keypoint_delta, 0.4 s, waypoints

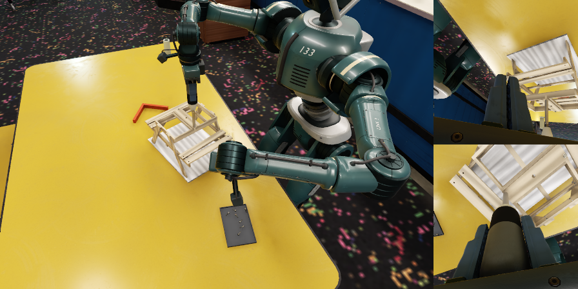R -84 569 822, 0 100 0, -20 0 98, 36. L 48 610 524, 8 81 58, -99 0 14, 2. Base. Camera 885, 0 70 71, 100 0 0

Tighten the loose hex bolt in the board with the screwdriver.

R500503500493500535507500465 L500500500504501500495501501 B500500500
